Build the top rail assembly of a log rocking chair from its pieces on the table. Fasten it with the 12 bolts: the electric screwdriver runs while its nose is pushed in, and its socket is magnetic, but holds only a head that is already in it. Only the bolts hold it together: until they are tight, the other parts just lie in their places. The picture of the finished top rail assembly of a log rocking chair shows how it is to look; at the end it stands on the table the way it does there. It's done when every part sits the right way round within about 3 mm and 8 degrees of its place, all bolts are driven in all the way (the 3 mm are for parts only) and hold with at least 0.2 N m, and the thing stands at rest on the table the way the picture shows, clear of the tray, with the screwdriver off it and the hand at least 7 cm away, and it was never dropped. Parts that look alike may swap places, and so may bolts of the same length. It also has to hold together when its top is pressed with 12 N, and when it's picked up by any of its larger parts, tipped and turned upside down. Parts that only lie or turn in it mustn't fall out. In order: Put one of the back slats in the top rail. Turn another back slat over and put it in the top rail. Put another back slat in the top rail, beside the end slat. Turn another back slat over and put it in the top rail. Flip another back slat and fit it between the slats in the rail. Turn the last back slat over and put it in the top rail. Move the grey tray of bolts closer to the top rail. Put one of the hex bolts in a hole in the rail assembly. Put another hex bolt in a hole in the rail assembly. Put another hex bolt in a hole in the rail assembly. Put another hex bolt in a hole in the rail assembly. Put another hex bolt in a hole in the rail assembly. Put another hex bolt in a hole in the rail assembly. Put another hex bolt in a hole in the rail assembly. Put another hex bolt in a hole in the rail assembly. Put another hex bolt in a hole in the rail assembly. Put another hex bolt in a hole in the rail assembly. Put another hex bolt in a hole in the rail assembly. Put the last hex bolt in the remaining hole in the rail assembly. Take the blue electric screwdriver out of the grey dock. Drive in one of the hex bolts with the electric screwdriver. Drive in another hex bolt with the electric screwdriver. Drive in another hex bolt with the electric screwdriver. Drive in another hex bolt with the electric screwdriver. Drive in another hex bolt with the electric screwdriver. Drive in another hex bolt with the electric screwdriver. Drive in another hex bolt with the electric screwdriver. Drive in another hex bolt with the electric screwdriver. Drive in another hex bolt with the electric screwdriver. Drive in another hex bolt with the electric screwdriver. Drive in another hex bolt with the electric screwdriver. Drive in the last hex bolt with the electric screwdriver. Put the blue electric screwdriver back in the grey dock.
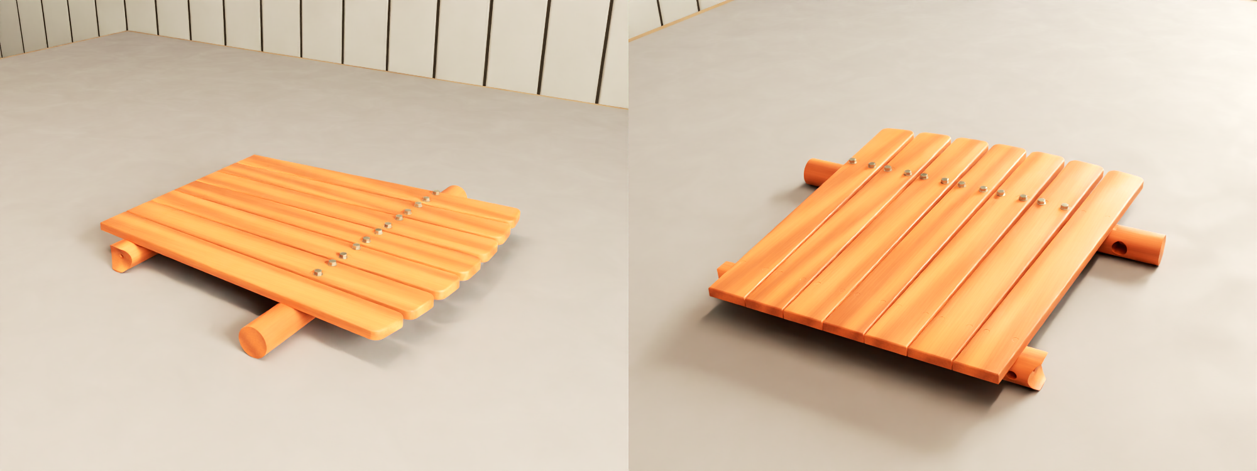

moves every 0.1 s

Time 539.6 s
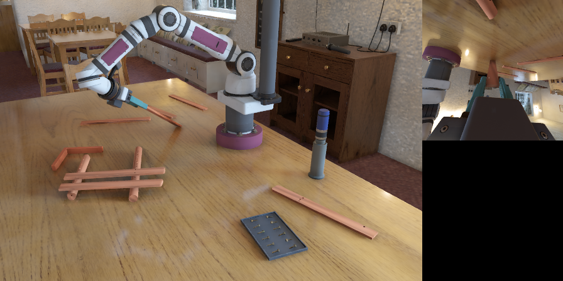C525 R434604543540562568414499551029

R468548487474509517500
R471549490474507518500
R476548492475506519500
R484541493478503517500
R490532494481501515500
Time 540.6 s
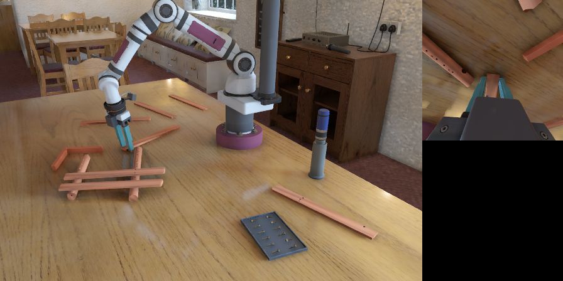C525 R422637539508599512421499561029

hold
R500500500499500501500
hold
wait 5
R500500500500500500518
hold
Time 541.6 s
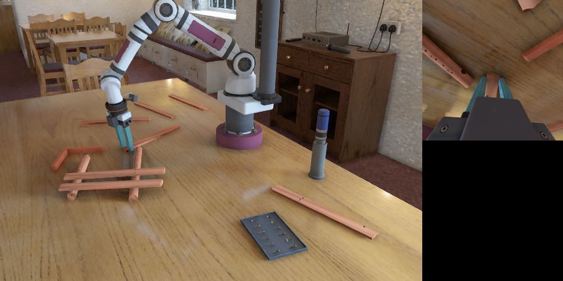C525 R422637539507599511421499561028

hold
hold
hold
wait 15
R500499500
R501493502
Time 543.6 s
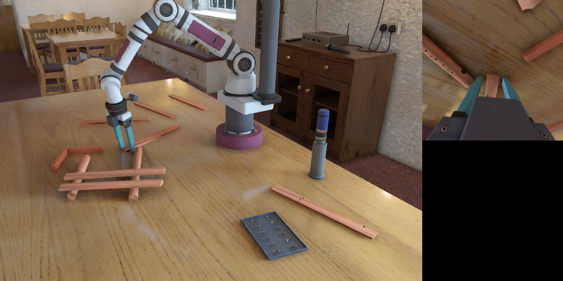C525 R422637539507599511421499561046

R503487506499500501500
R510488515498500501500
R518493525497500502500
R524497532497500503500
R527499536496500503500
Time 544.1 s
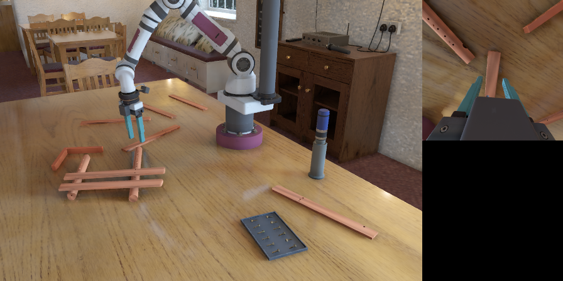C525 R430633551502600505421498561046

R527500536496500502500
R525501534497500502500
R521501529498500502500
R516501522499500501500
R511502515499500500500
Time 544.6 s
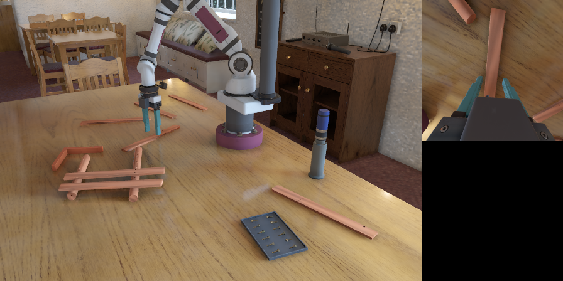C525 R441633566498600499421499561046

R507503510
R504502505
R501501502
hold
hold
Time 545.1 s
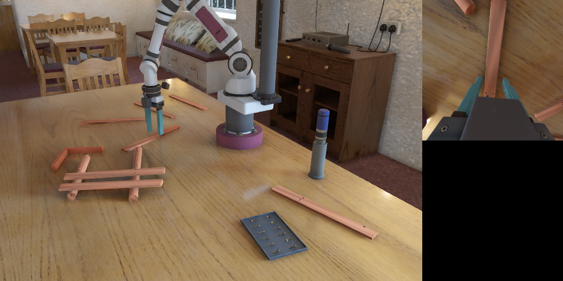C525 R442634568499600499421499561046

hold
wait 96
R499502498
R499505497
R498507496
R498507496
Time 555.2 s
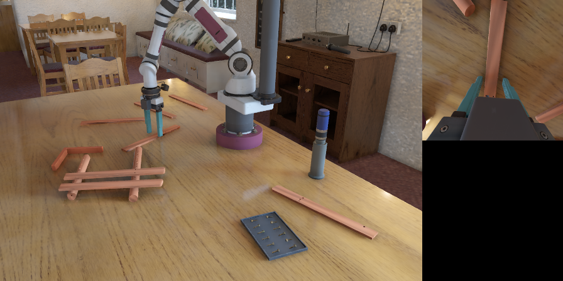C525 R442635567499600499421499561046

R499505497
R500502499500501501500
hold
hold
hold
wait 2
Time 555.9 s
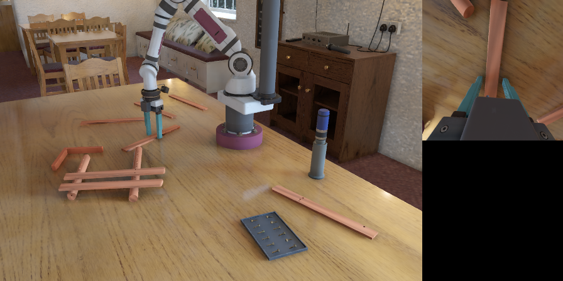C525 R442637566498600499421499562046

hold
hold
hold
hold
hold
hold
hold
hold
hold
hold
hold
hold
hold
hold
hold
hold
hold
hold
R500500500500500500460
R500500500500500500460
R500500500500500500460
R500500500500500500464
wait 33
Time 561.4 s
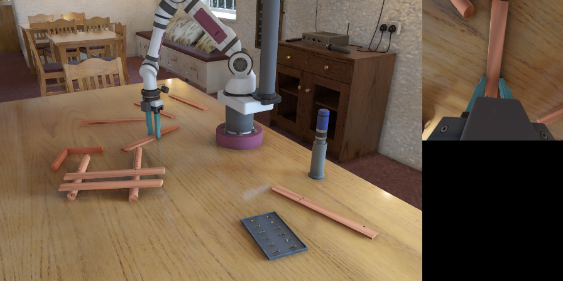C525 R442637566498600499421499562029

R500497500
R500489500
R498480496500502500500
R495476487500506500500
R491477476500510499500
